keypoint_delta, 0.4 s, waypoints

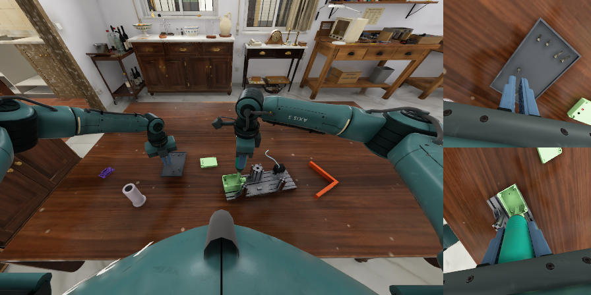R 67 387 328, 0 100 1, 9 -1 100, 36. L -242 513 423, -1 100 0, 91 1 41, 8. Base. Head 0 45. Camera 556, 0 71 71, 100 0 0

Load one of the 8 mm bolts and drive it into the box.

R500505500503500535497501463 L500500501504501501496500497
